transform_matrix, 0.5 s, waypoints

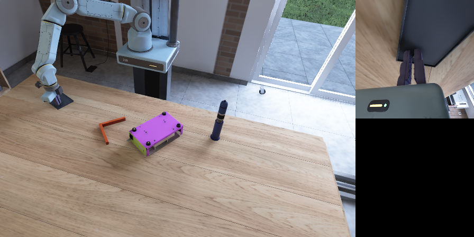R 574 -265 18, -1 6 -100, -99 -13 0, 6. Base. Camera 1326 542 825, -71 -14 -69, -26 96 7
matrix: 0.132 -0.991 -0.008 0.574 -0.989 -0.133 0.058 -0.265 -0.059 0.000 -0.998 0.018; gripper: 0.006
base: 0.000 0.000 0.000

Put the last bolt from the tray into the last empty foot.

matrix: 0.180 -0.984 -0.009 0.574 -0.982 -0.180 0.057 -0.253 -0.058 -0.001 -0.998 0.058; gripper: 0.000
